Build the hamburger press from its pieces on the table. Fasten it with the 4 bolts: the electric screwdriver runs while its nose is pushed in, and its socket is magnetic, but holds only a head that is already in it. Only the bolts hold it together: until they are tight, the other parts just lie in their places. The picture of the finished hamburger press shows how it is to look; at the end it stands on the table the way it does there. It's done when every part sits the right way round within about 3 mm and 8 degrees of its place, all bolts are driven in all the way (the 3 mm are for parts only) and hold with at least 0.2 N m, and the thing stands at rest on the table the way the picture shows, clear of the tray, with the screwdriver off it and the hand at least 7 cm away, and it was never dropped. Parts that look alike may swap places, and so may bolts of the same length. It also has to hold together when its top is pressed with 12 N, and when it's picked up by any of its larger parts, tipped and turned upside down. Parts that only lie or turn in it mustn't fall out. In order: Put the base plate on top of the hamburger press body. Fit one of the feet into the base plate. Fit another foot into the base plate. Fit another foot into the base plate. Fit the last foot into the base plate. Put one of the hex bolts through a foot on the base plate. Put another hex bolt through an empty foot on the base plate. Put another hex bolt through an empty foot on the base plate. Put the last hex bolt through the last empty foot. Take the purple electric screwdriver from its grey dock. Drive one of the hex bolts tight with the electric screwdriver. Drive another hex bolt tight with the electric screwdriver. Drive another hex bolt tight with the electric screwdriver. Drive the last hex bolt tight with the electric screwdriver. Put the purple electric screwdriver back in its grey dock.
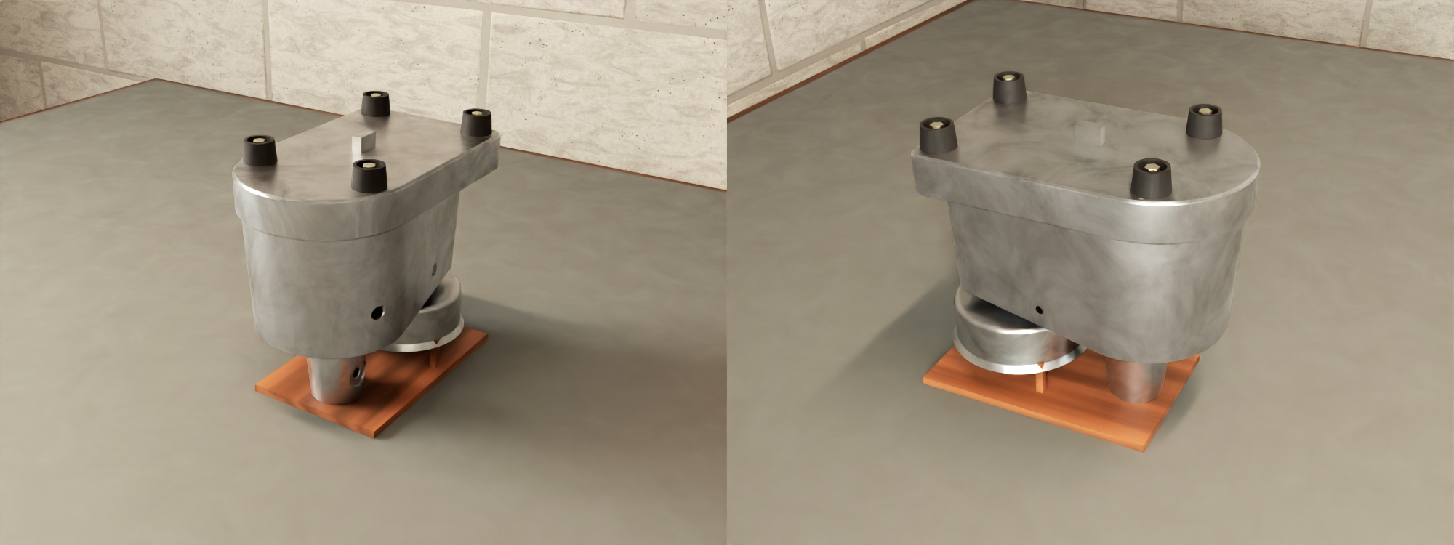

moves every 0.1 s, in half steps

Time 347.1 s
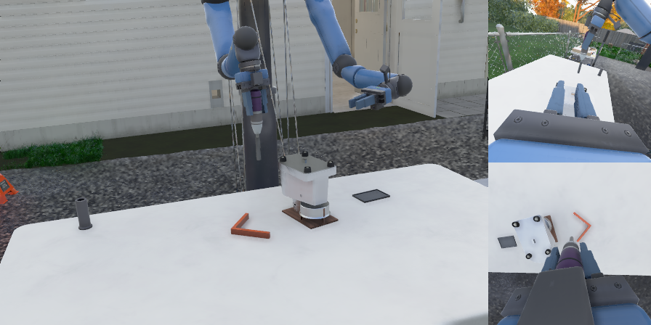C517 R505580633510598481409501458040e484552717 L586583664416515448448500585023e598565765

hold
hold
hold
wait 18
B503492500
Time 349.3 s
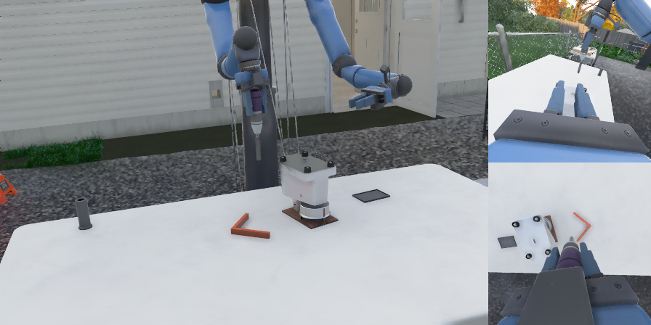C517 R505580633510598481409501458040e484552717 L586583664416515448448500585023e598565765

B509477500
B514463501
B517457500
B518456500
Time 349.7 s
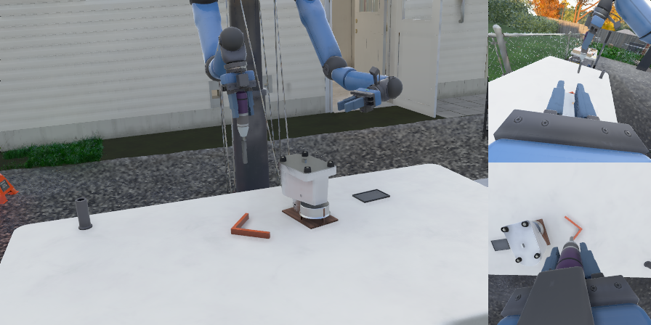C517 R491580623510598481409501458040e472552708 L572583654416515448448500585023e586565756

B515463500
B509477500
B503492500
hold
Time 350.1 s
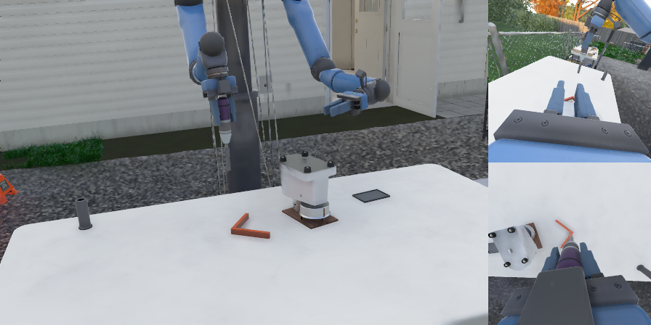C517 R481582615511598482409502458040e462552701 L562584647416516448448500585023e576565748

hold
hold
hold
hold
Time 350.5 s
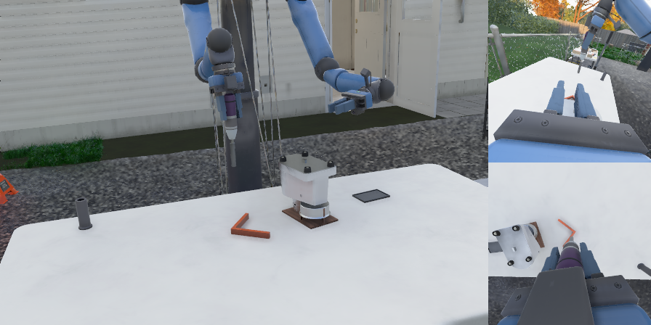C517 R485580618510598481410501457040e463552702 L566583649416514448447500585023e577565749

hold
hold
hold
hold
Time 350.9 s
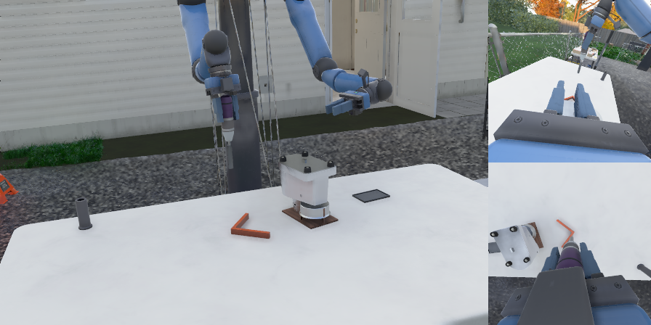C517 R483581617510598481409501458040e462552701 L564583648416515448448500585023e576565749

B500500500
R496498500
hold
hold
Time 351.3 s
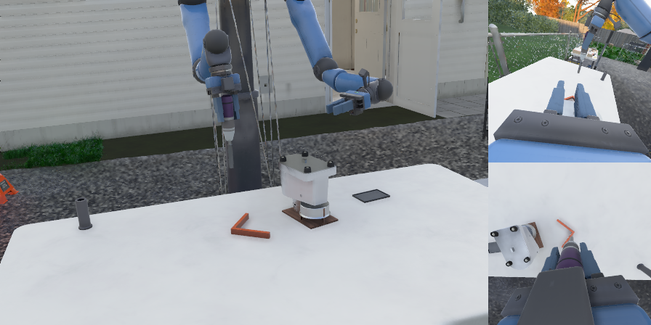C517 R483580617510598481409501458040e462552701 L564583648416515448448500585023e577565749

hold
hold
hold
hold
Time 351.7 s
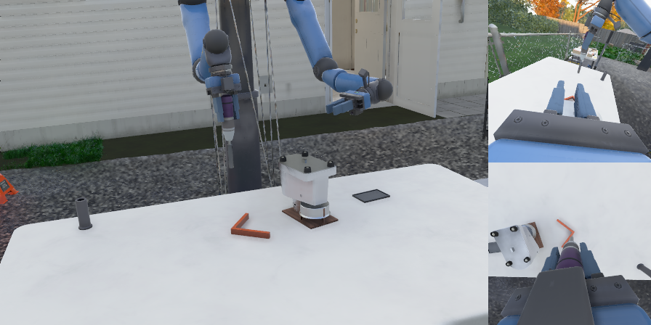C517 R484580617510598481409501458040e462552701 L565583649416515448448500585023e576565749

hold
hold
hold
hold
